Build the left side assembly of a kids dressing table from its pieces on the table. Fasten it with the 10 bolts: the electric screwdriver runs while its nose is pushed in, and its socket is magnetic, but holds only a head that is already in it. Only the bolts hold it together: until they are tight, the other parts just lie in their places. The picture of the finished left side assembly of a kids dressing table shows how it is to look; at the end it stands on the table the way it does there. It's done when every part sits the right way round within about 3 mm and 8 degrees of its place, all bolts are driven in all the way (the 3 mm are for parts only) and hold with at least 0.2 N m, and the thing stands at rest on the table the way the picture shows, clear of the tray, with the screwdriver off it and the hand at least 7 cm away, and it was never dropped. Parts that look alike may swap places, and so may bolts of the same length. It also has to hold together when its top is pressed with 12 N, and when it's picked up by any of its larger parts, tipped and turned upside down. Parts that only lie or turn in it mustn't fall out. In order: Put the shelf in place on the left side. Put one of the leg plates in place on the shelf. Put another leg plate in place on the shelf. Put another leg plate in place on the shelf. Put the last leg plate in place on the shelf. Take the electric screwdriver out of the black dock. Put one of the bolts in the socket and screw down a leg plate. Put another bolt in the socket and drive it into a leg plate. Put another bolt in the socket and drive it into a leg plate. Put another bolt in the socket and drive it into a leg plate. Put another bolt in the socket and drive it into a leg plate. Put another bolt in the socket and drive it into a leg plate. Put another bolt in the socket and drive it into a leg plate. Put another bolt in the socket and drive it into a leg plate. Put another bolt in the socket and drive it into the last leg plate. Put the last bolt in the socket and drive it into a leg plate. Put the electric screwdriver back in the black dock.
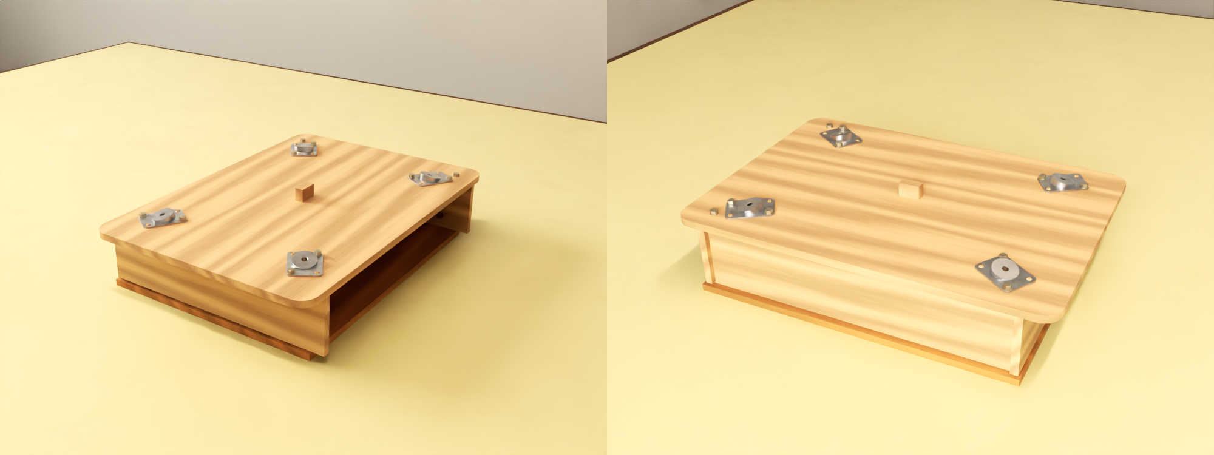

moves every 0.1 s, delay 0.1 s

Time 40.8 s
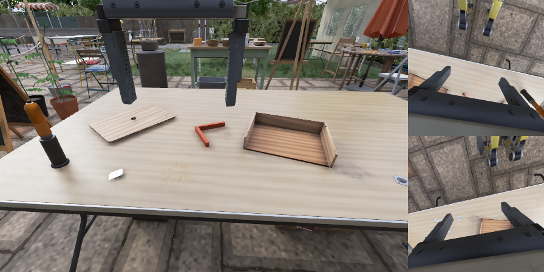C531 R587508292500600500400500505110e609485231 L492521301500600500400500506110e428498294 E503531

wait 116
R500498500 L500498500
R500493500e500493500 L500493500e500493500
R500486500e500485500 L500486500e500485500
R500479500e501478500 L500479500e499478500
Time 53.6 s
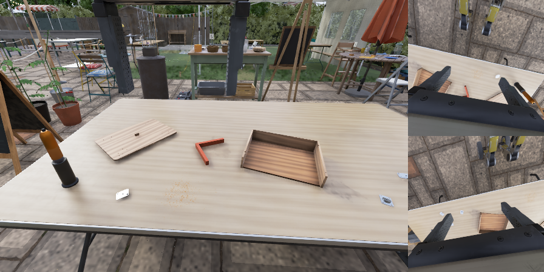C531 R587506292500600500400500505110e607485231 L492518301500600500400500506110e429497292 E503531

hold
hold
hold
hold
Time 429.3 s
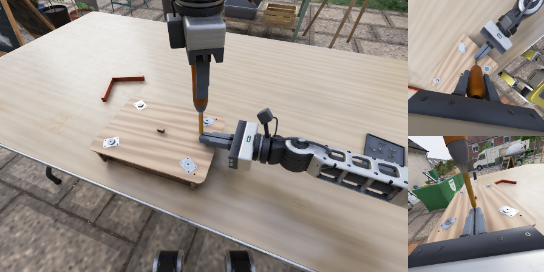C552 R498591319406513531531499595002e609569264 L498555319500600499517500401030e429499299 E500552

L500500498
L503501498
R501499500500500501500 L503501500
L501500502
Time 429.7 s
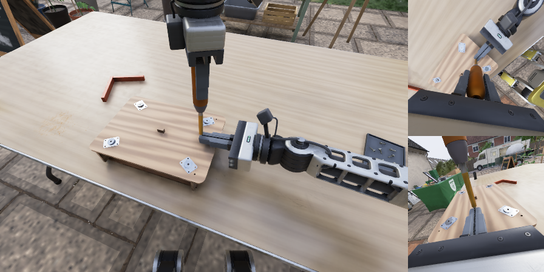C552 R498591319406513531531500595002e609569264 L498556318499600501517501401030e429499298 E500552

R499499500 L499500502
L498500501
hold
L500501499
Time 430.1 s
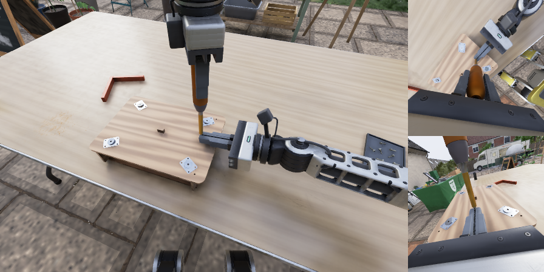C552 R498591319406512531531500595002e609570263 L498555318500600500517500401030e429499299 E500552

L500503499
R500499500 L500505499
L500507500
L500508500
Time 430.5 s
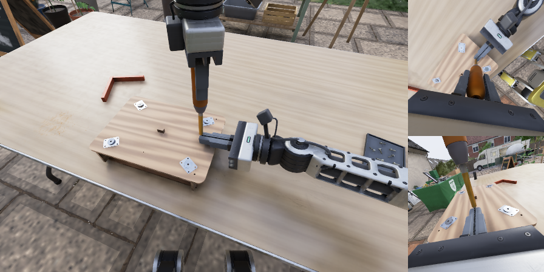C552 R498591319406513531531500595002e609570263 L498556318500600500517500401030e428499299 E500552

L500507500
hold
L500501500e500497498
L500497500
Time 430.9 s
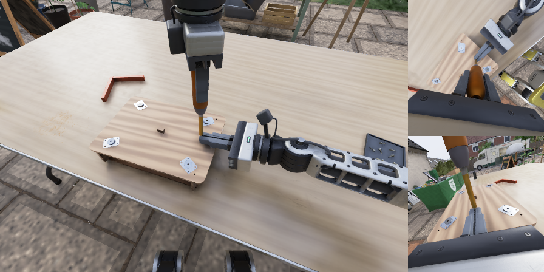C552 R498591319406513531531500595002e609570264 L498557318500600500517500402030e429500299 E500552

L500496499
hold
hold
hold
hold
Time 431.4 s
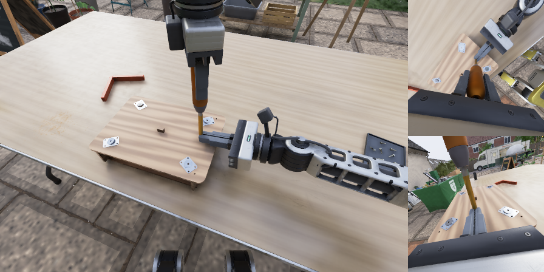C552 R497590319406512531531500595001e609570264 L498556318500600500517500401030e429498298 E500552

hold
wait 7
R500500500500500500515
R500500500500500500511
hold
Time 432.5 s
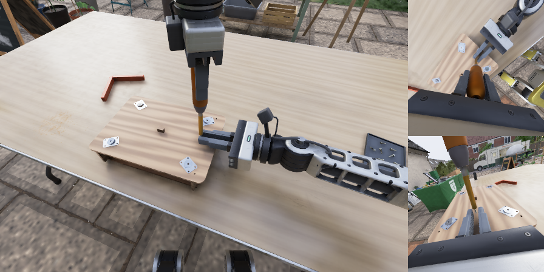C552 R497590319406512531531500595014e609570264 L498556318500600500517500401030e429498298 E500552

hold
R501496500
R504486499
R507473498
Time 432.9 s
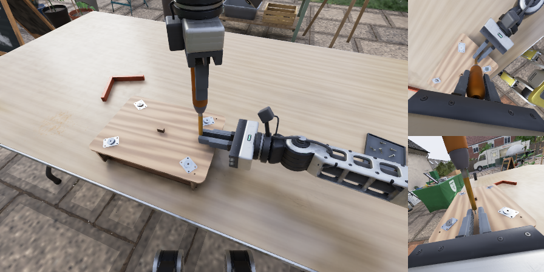C552 R498589319406512531531500595012e609569264 L498556318500600500517500401030e429498298 E500552

R510461497
R516457496500500498500 L500498497
R524459497499500495500 L499495491
R533466499497500492503 L497494481
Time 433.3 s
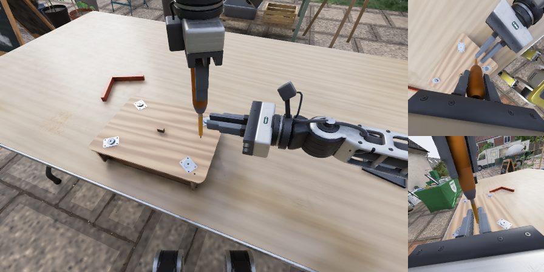C552 R504572317406514531531499595012e616556265 L498556317500600500517500401030e429498298 E500552

R542476500496499488500 L496496469
R548483502496499486496 L495498461
R551487502496499485500 L495499460
R552491502496499484500 L496501466
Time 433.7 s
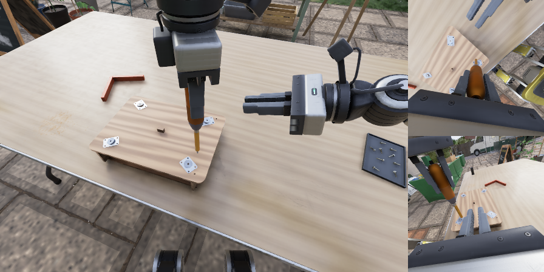C552 R523562318410533529531499595011e625532257 L496554303500600500517500401030e425495296 E500552

R552496502495500483500 L497506479
R553499503495500483500 L499510490
R554501503496499483500 L499511497
R554503502496499483503 L499509500
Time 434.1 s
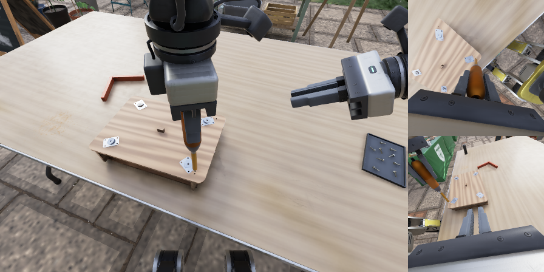C552 R546560318421555526530498595011e629528244 L495558295500600500517500401030e423495295 E500552

R555504502495499483500 L500505500
R555505503495499483495
R556504503495499483500
R556503502495499483500
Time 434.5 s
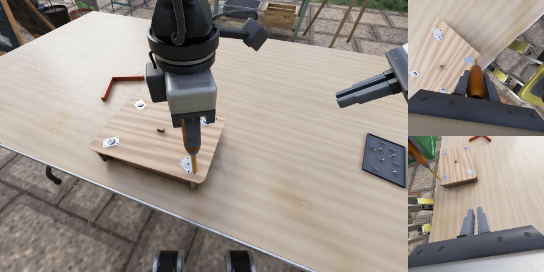C552 R570561319437574521529497596008e629527240 L495560295500600500517500401030e423496296 E500552

R555503502495499483500
R555504503495498483500
R556504503495498483500
R556506502495499483500
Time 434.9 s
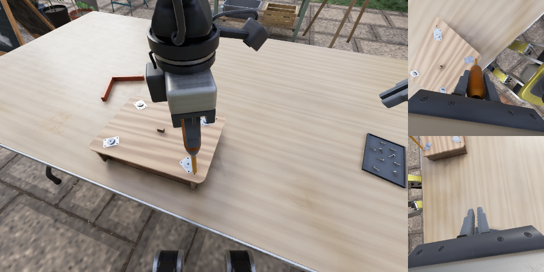C552 R597563320459590513527498596008e629527242 L495560295500600500517500401030e423496296 E500552

R555510502495499483500 L500499500
R554514502495498483500
R554516502494498484500
R551518501495499485500
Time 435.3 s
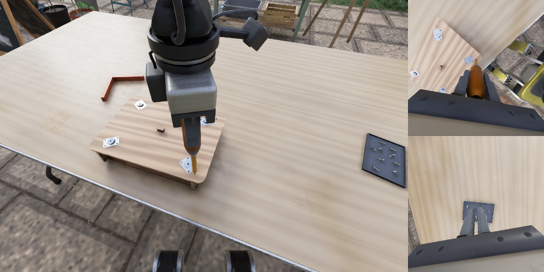C552 R618567321479598507525498597008e629526245 L495560295500600500517500401030e423496296 E500552

R545521501496499486500e498498508
R536524501496499488500
R524526501497499492500
R513528501499499495500
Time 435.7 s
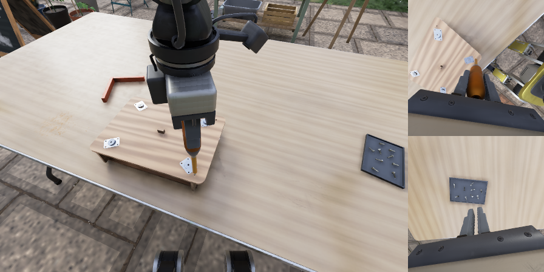C552 R636577321497600501525500597008e628527248 L495561295500600500517500401030e423496296 E500552

R506528501
R503529501
R501529500
R500529500
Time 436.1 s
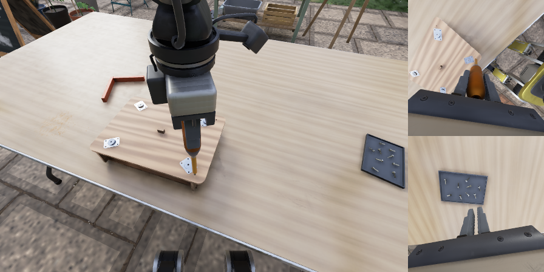C552 R638592321500600500524500597008e628529250 L495561295500600500517500401030e423496296 E500552

R499529500
R499527500
R500522500
R500515500
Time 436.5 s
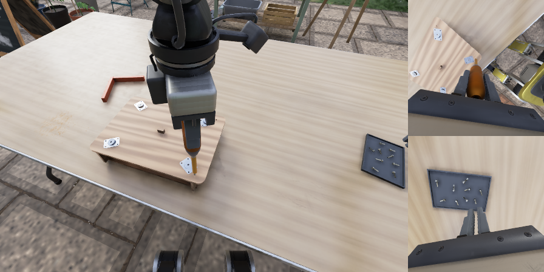C552 R638602321500600500524500597008e627531251 L495561295500600500517500401030e423496296 E500552

R500507500
hold
hold
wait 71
R499504500 L500500501
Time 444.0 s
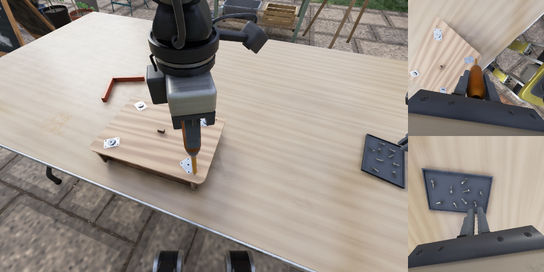C552 R638605321500600500524500597008e627532252 L495561295500600500517500401030e423496296 E500552

R498510500500501500500 L500502501
R498513501 L500503501
R499510501500501500500 L500502501
R500508500 L500501501
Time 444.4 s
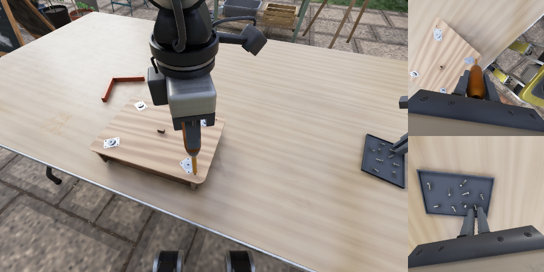C552 R637609321500600500525500597008e627533253 L495562296500600500517500401030e423497296 E500552

R500508500 L500501502
R500506500 L499501502
R500502500500500500497 L497501500
L498501499
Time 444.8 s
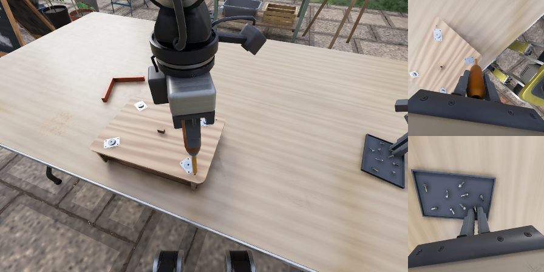C552 R637611321500600500526500597007e627534254 L495562296500600499517499401030e423497296 E500552

R500502501500500500497 L500501497
L503500499
L503499501
L502499503
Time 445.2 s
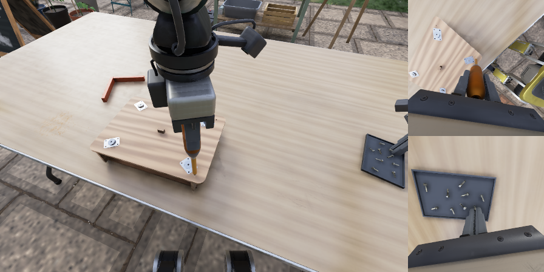C552 R637611321500600500526500597002e627534254 L495562295500600500517500401030e423497296 E500552

L499499503
L498499501
L498499498
L500500497
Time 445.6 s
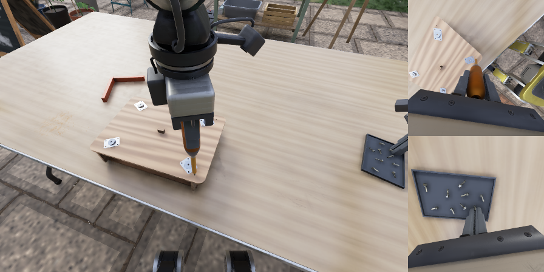C552 R637611321500600500526500597002e627534254 L494562296500600500517500401030e423497296 E500552

L502500498
L503499501
L502499503
L500500503
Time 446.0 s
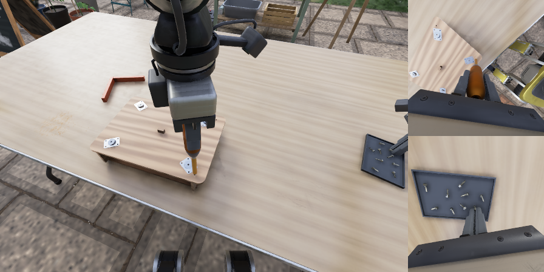C552 R637611321500600500526500597002e626534254 L495562296499600500517500401030e423497296 E500552

L499500501
L499500500
L500501499
hold
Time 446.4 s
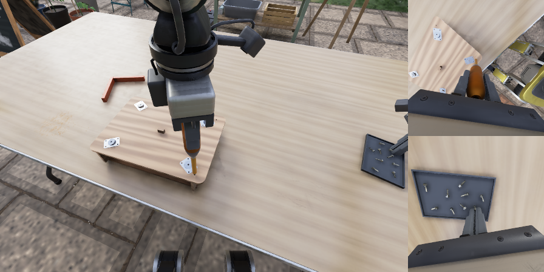C552 R637611321500600500526500597002e627534254 L494562296500600500517500401030e423497296 E500552

hold
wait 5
L501501500
L501504500
L500506500
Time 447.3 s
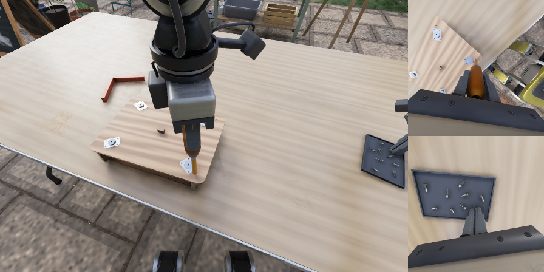C552 R637611321500600500526500597002e626534254 L495563296500600500517500401030e423498297 E500552

L500507500
L500507501
hold
L500504500
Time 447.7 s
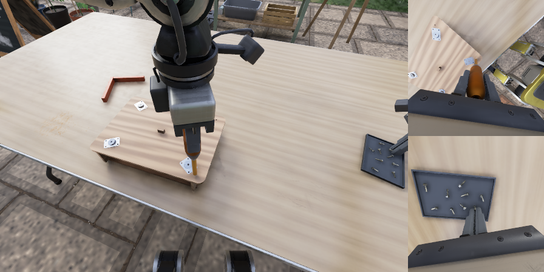C552 R637611321500600500526500597002e626534254 L494565296499600500517500401030e423498297 E500552

hold
Le498509503
L501505500
L500506501
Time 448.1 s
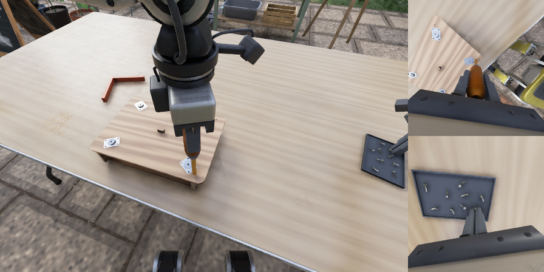C552 R637611321500600500526500597002e627534254 L495564296499600500517500401030e423500298 E500552

hold
hold
L501506500
R499495500
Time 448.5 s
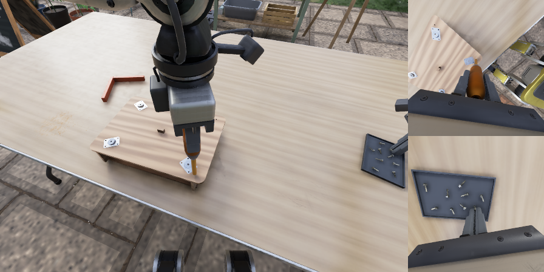C552 R637611322500600500526500597002e627534254 L494564296499600500517500402030e423500298 E500552

R498484500
R489474501501500503500 L500506500500500499500
R474471500502500507500
R462472499503501510500
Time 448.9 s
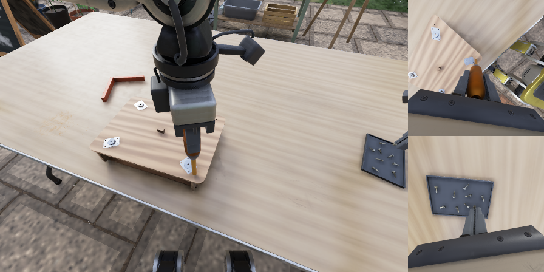C552 R634603322497600502526499597002e627532251 L494565296499600500517500402030e423500298 E500552

R456473500503501512500
R454474500503500512500
R454474500503500512500 L500506501
R453477499504500513500
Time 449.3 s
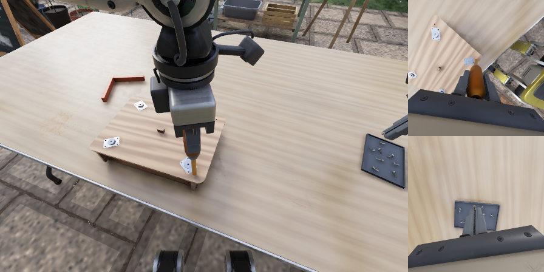C552 R614591321480598507527499596002e628530246 L494565296499600500517500402030e423500298 E500552

R451481499504501514500
R448488500504501514500 L500507500
R447493500504500514500
R447497499504500514500
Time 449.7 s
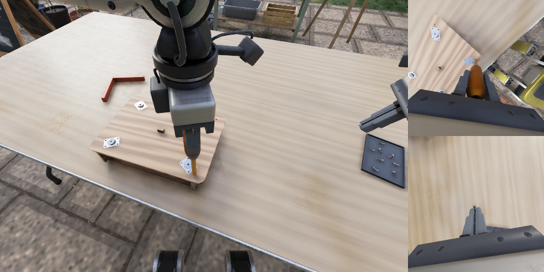C552 R592584321462591513528498596002e629529243 L494565296499600500517500402030e423500298 E500552

R447498499504501515500
R446498500504501515500
R446498501504500514500e499500508
R447499500504500514500
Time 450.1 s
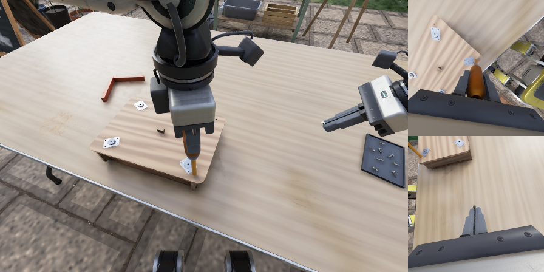C552 R569583320443580518529498596002e629530244 L494565296499600500517500402030e423500298 E500552

R447499500505500514500
R447500500505501514500
R447499499504501514500e496506518
R447500499504500515500
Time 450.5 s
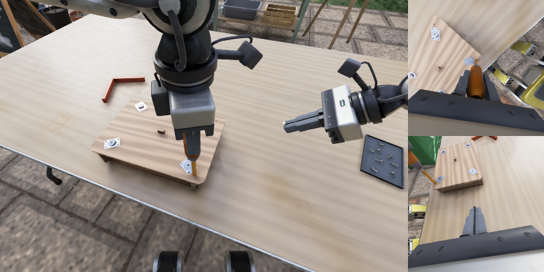C552 R545583320428565524530498595002e628533249 L494566296499600500517500402030e423501298 E500552

R448502500504500514500 L500506500
R449506499504501514500
R449508499504501514500
R450510499504500513500
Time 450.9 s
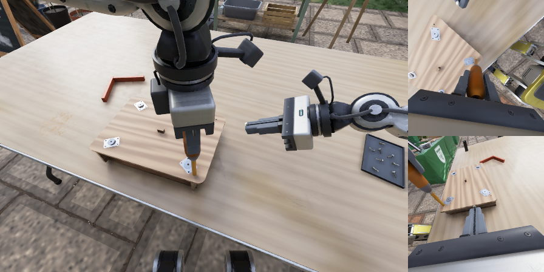C552 R522583319416547527531499595002e624537260 L494565296499600500517500402030e423500298 E500552

R452511500505500513500 L500506501
R459510500504501511500
R469510500503501508500
R479512501502500505500 L500506500
